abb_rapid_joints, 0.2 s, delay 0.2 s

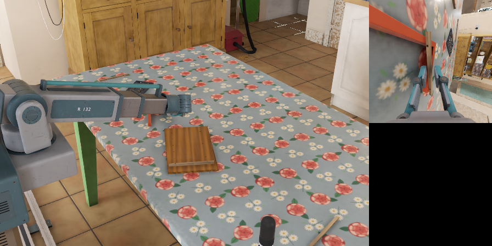R joints -6 72 74 89 65 -72 -11, 659 260 30, 9 87 -49, 4 48 87, 18. Torso joints 605. Base. Camera -121 -1232 914, 44 75 -50, 86 -52 -2
MoveAbsJ [-5.8,71.9,73.9,88.8,64.8,-71.6,-11.2], vmax, fine, tool0;
g_MoveTo 17.8;
Set_torso [605.0];
Set_base [0.0,0.0,0.0];

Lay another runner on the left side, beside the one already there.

MoveAbsJ [-3.9,68.1,79.6,94.4,76.8,-74.8,-18.9], vmax, fine, tool0;
Set_base [0.0,0.2,0.0];
